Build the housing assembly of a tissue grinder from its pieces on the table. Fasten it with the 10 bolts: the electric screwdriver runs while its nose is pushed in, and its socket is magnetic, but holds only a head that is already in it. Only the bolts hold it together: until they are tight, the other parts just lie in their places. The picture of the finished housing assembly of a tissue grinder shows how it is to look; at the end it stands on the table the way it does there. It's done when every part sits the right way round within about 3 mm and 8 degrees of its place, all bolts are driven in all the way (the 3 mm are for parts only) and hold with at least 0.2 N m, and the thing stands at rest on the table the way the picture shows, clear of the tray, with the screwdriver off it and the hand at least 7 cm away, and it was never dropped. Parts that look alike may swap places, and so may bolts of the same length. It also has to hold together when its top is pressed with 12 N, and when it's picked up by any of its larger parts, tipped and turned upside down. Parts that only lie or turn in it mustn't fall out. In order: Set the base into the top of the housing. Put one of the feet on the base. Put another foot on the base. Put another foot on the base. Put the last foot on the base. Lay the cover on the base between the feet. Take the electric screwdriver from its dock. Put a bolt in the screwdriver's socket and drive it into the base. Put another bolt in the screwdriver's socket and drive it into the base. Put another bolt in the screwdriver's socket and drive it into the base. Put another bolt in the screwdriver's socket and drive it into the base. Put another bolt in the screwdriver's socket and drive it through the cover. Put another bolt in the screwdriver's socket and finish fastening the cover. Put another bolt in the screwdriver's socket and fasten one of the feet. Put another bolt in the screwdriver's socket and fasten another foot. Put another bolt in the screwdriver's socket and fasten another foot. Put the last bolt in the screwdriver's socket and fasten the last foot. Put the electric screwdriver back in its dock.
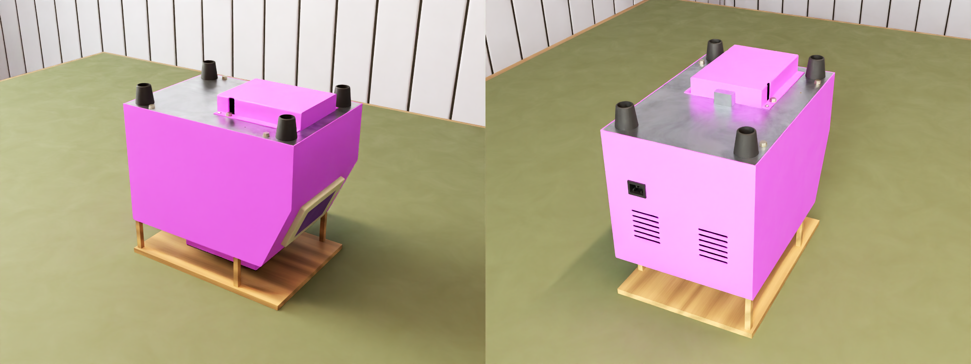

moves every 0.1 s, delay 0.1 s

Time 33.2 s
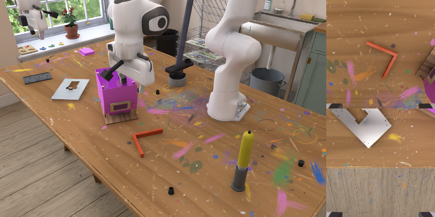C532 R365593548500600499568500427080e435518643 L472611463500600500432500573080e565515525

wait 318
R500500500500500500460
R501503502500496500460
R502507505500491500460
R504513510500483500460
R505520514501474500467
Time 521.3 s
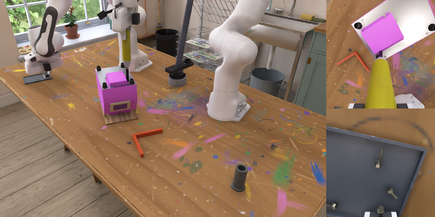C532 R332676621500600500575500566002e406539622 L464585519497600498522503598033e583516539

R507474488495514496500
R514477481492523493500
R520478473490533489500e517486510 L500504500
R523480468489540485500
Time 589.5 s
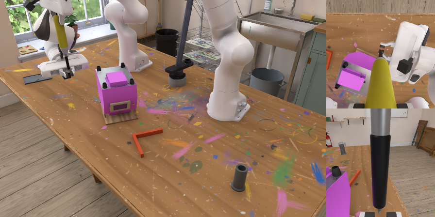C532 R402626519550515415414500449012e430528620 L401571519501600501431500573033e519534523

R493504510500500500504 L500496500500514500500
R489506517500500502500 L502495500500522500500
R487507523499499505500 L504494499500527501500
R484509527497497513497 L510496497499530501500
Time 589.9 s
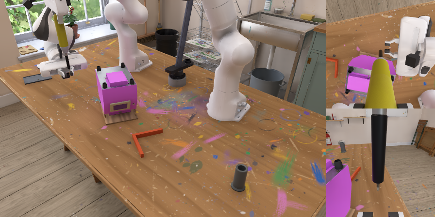C532 R399627524550516415414498449016e429528621 L401570519501600501451499587033e519534522

R482511527495495523500 L517499494499532500500
R479514529493492533500e500497505 L524502493500532500500
R474516533492488541500 L530501492500532500500
R472518537492485544500 L537501490499526500500
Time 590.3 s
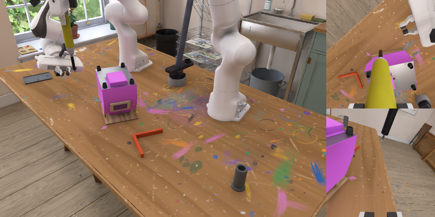C532 R390633537549529418427461443013e428527624 L409571517500600501498499600033e527528522

R472517539492482544500 L542503489499517499500
R472518540492479544500 L545504487500509499500
R471517540493477543500 L546504486
R470518540494475542500 L541505487
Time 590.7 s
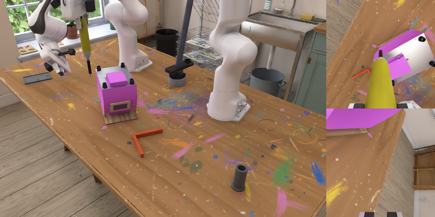C532 R378640554544550426486422439013e427525627 L427573512500600500522500598033e544519524

R470517539495473540500 L533508489
R471517540496470538500 L521507493
R471516541497468537500 L509503497
R471516542498467536500e497502498 L502500500
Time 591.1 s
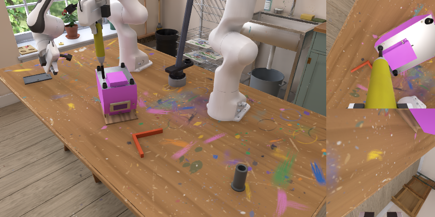C532 R366648571537570438556430455013e424525629 L440576508501600500521500598033e557516528

R472517541499465534500
R472519541500463532500
R472520542502461530500 L500499500
R473519541503460527500
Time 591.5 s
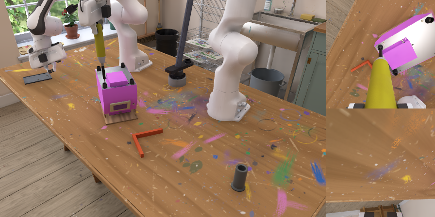C532 R354655589526585454595470499013e422526628 L440576508501600500521500598033e558516528

R472518539504459525500
R472518539505457523500 L500499500500501500500
R472519538507456521500e488512487
R471519539508456519500
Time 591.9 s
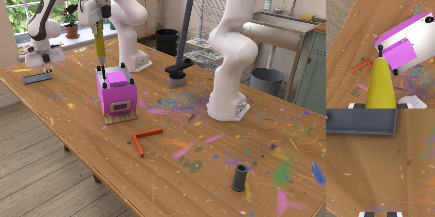C532 R342663607516595474581503558013e417530626 L440576508501600499522500598033e558516528

R471519539509456517500
R474516537510459514500
R478513530509465510500e487514491
R484510521507475506500
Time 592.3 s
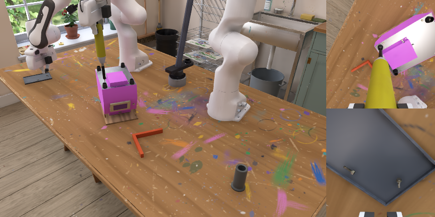C532 R331670622504600493528505596013e410536622 L440576508501600500522500598033e558516528

R490507514505486504500
R495503507503494502500
R499501502501498501500
hold
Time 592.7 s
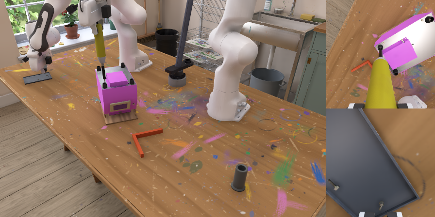C532 R327672628501600500508500600013e407539620 L440576508501600500522500598033e558516528

R500500500
hold
hold
hold
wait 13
